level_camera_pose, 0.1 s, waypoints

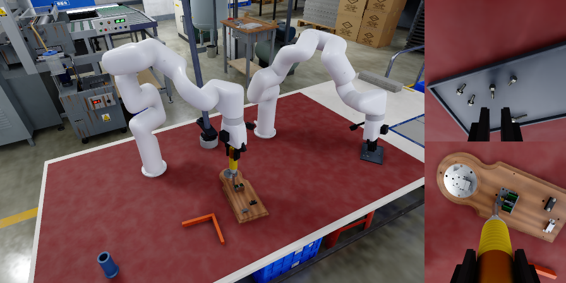R 46 638 775, 0 100 0, 64 0 -77, 34. L 739 803 975, 15 97 -17, 76 0 65, 10. Camera 858, -3 60 80, 100 6 0
R512660444500600500564500423034 L685701494515597483576500565010

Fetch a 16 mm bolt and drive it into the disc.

R511660444500600500564500423021 L685701493
